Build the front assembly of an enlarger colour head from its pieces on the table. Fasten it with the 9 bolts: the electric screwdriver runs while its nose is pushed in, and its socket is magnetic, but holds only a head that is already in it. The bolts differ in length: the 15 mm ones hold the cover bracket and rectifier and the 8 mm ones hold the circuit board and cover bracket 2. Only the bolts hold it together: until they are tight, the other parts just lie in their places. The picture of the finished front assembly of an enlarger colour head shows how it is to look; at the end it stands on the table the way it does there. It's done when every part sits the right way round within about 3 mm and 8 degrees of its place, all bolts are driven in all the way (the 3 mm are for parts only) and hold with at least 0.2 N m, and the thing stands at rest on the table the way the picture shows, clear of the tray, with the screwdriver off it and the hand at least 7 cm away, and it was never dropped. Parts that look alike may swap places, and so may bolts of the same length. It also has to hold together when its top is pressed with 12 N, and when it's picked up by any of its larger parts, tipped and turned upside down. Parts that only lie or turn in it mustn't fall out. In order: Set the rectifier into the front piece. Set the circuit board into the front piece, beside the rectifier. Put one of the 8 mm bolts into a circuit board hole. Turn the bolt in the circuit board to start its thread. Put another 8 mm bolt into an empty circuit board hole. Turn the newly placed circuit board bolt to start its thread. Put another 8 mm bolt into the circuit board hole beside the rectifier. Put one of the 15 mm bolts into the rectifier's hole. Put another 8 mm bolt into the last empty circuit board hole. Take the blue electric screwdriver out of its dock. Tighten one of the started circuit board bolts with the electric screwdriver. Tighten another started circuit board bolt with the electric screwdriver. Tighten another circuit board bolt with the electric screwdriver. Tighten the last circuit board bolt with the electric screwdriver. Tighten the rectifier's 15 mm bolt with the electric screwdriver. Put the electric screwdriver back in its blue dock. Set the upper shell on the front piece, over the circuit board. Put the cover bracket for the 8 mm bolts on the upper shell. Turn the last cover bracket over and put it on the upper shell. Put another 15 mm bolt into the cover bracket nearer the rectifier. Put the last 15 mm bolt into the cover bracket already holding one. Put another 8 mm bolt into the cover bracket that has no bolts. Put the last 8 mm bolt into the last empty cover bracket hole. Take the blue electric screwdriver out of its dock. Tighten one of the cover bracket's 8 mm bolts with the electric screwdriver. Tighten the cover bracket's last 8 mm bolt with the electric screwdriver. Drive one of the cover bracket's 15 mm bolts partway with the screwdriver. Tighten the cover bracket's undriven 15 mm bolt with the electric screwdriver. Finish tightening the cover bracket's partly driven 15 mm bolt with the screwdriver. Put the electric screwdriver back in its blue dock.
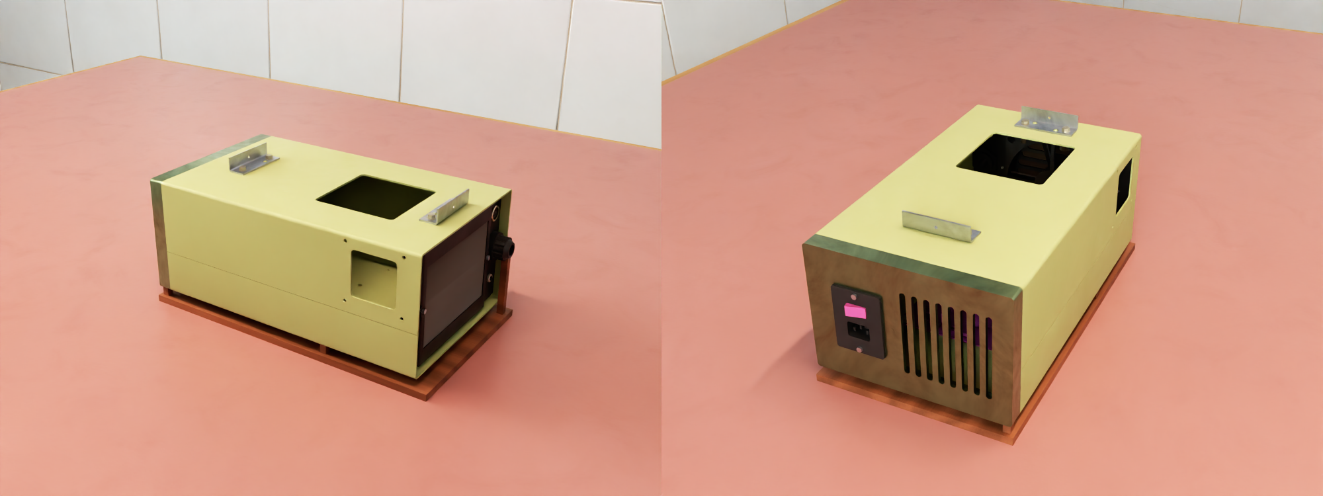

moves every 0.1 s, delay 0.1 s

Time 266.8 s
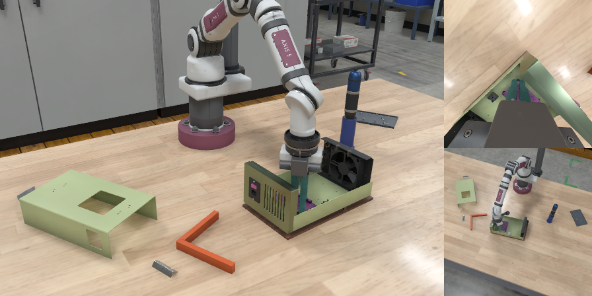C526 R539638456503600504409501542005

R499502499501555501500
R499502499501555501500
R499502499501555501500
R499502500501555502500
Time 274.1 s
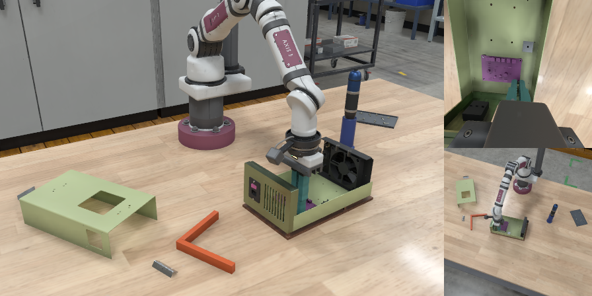C526 R541638456501600501541501409005

R500502500502557501500
R501502500501557501500
R501502500501557501500
R501501500501553501500
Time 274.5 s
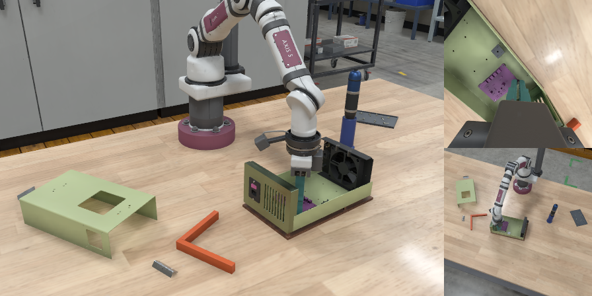C526 R540638456501600503463503407005

R501500500501533500500
R500498500501513500500
hold
hold
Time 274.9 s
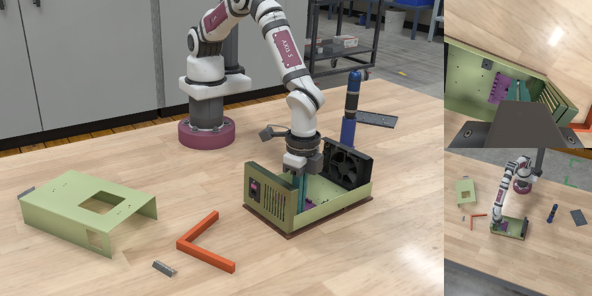C526 R540638456501600504438503422005

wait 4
R501498500500500500515
R501498500500500500506
hold
hold
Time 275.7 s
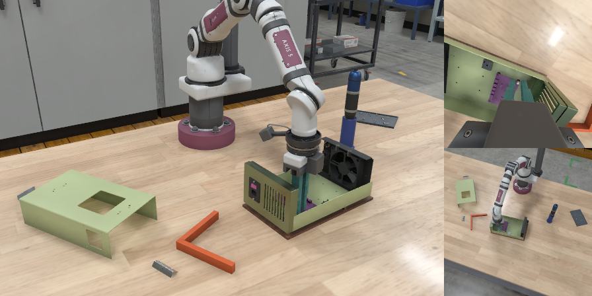C526 R541638456501600504438503422013

hold
hold
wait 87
R500494500
R500487500
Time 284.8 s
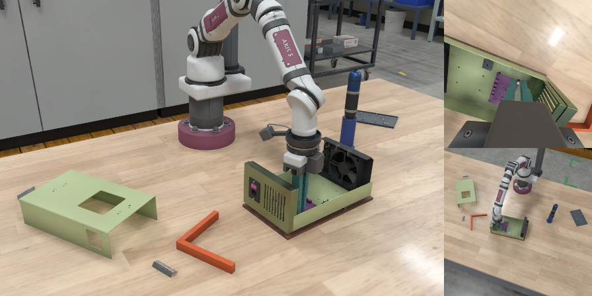C526 R540638456501600504438503422011

R501478501500498500500
R503472503500496500504
R507471507500491500500
R510476512501485500500
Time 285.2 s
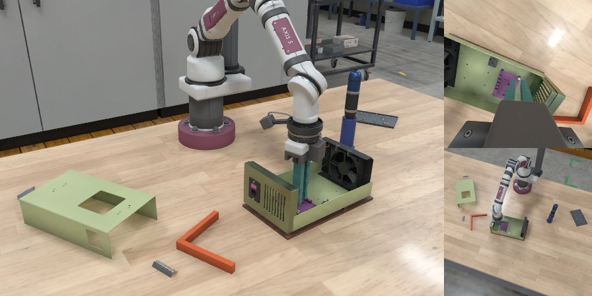C526 R541628456501600503441503420012

R513483516502482500497
R513489517502481500500
R513492518501480499500
R512492518501480499500
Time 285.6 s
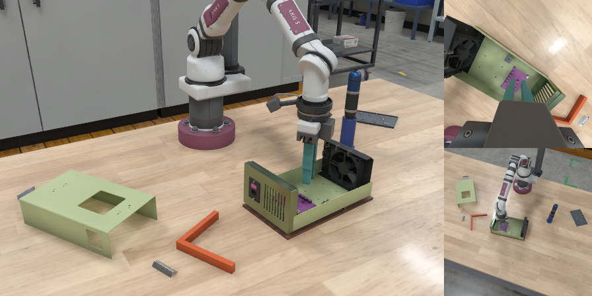C526 R547621463500600505463504407012

R513491518502480500500
R512491518502480500500
R513491518501480499500
R513492518501480499500
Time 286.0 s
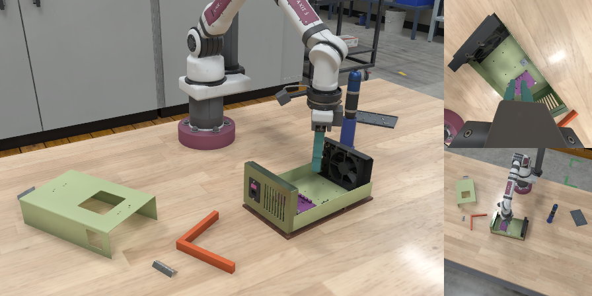C526 R552618470499600506491506401012

R513492517502480500500
R512492516502481500500
R512492516502481499500
R513492517501481499500
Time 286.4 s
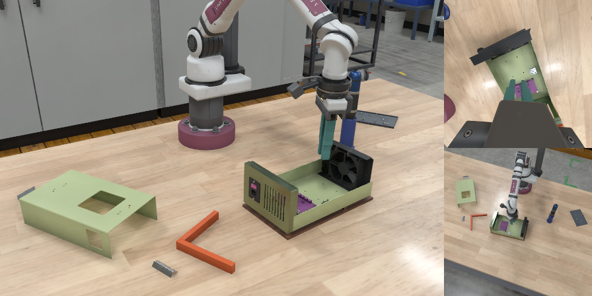C526 R557615478498600507519508402012

R512491517501480499500
R512492518501480499500
R512493518502480499500
R512493518502481500500
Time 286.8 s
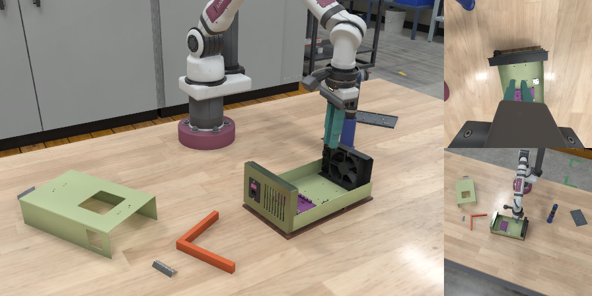C526 R562611485497600507546508411012

R512494518501481500500
R513496518501480499500
R513498518502480499500
R513499518502481499500
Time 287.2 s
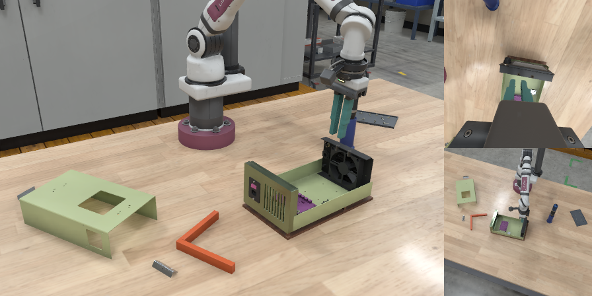C526 R567609493495600508569509428012

R513500519502481499500
R514501519501480499500
R514502519501480499500
R514503518502481499500
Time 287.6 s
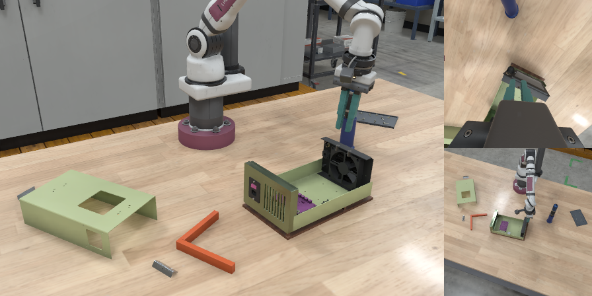C526 R573609500494600508586509450012

R513503519502481499500
R514502520502480499500
R514501520501480499500
R514502519501481499500
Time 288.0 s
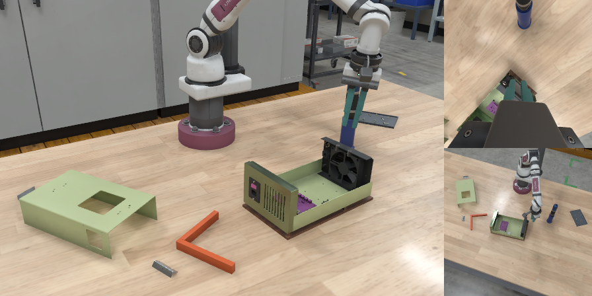C526 R578610509492599508597509476012

R514502518502481499500
R514501518502480499500
R514501519502480499500
R514500520501481499500
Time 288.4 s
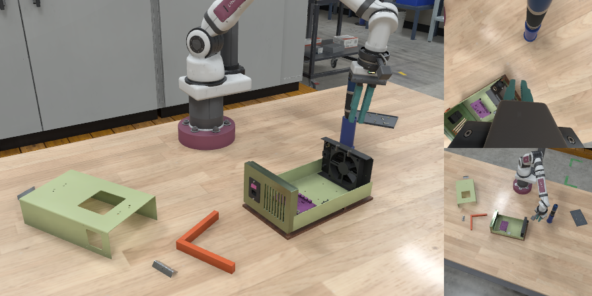C526 R584611516491599508600509504012

R514500520501481499500
R513499520502480499500
R512500519502480499500
R512501519502481498500
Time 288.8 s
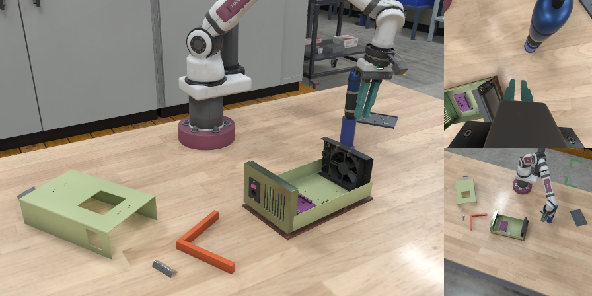C526 R589610525490599507594507532012

R513501520501481498500
R513501520501480499500
R513501519501480499500
R512502519502481499500
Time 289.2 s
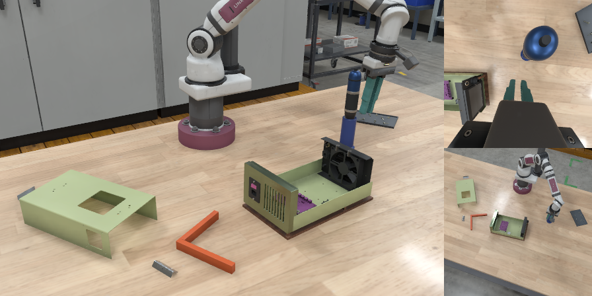C526 R594611533490599505582506557012

R512502520502481499500
R512503521502480499500
R512503521501480498500
R512504521501481498500
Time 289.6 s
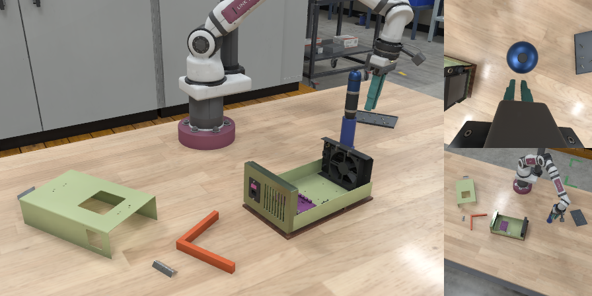C526 R599612541489599504563503578012

R512504520502481498500
R511505520502480499500
R510506520501480499500
R510506520501481498500
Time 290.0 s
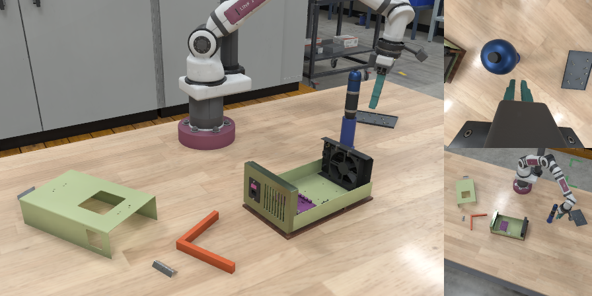C526 R603614550490599503539501592012

R510506520501481498500
R510507520501480498500
R510508520501480499500
R510508520502481499500
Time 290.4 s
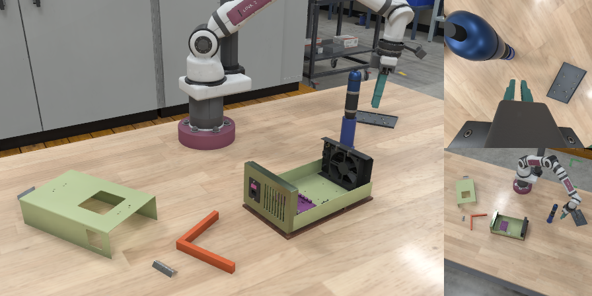C526 R607617558491600501511500599012

R509509521502481498500
R509509521501481498500
R509509522501480498500
R509509521501480498500
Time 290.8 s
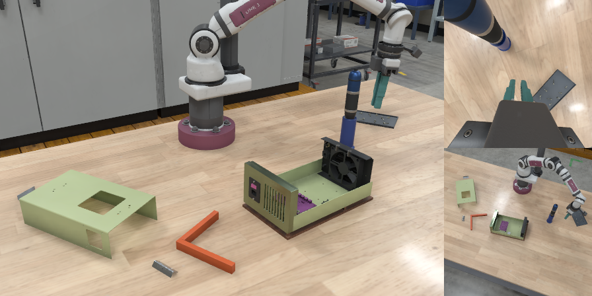C526 R610620566493600501484498599012

R508509521501480498500
R509509520501481498500
R509509521501481498500
R509509521501481498500
